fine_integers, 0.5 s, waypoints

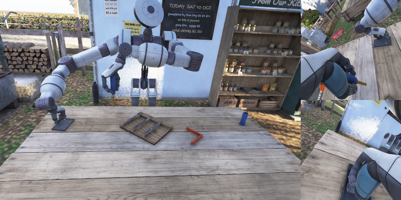R 508 -649 15, -6 -3 -100, -96 28 4, 0, tips 25 50 133, 28 66 135, 9 55 83. L 620 -245 325, 6 14 -99, -49 87 9, 22, tips 22 -31 153, 34 -74 154, 9 -73 154. Base. Camera 1658 -118 750, -90 10 -43, 9 100 5
50795,-64877,1451,18500,-24599,-115,0,2452,5009,13314,2769,6570,13530,874,5524,8252,61992,-24539,32531,-7597,29422,1867,2191,2186,-3094,15277,3418,-7374,15408,895,-7277,15435,0,0,0

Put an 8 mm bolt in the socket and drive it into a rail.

51113,-63443,5517,16345,-25674,1967,0,2584,5413,13099,2863,6308,13337,874,5528,8245,60854,-28811,32746,-4165,29973,1704,703,2363,-5599,14572,3121,-6039,14901,805,-5911,14814,-14,1,-2
